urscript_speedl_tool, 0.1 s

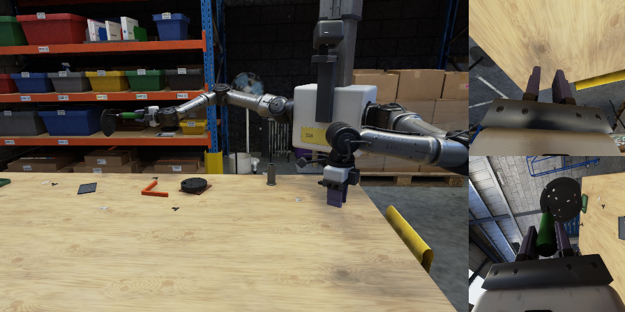R -492 252 1490, -97 -2 24, -2 100 0, 30. L 269 367 730, 0 100 1, 60 0 80, 24. Base. Camera 583, -1 31 95, 100 3 0

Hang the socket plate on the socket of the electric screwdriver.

speedl(in_tool([0.000, 0.000, 0.000, 0.00, 0.00, 0.00]), a=5) # right
rq_move(254) # right
speedl(in_tool([0.000, 0.000, 0.000, 0.00, 0.00, 0.00]), a=5) # left
rq_move(190) # left
set_base([0.003, 0.002, 0.00])
